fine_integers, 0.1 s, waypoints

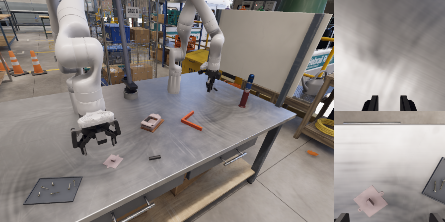R 580 -331 142, 0 0 -100, 0 -100 0, 85. L 303 461 108, -7 13 -99, -45 88 15, 26. Camera 1053 -381 554, -71 47 -52, 52 85 6
58038,-33081,14202,-31397,19,12,8540,30294,46098,10793,7191,-30065,-2307,2611

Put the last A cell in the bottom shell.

58046,-33064,14211,-31359,27,-78,8540,29080,48948,10479,5669,-30540,-2057,2611
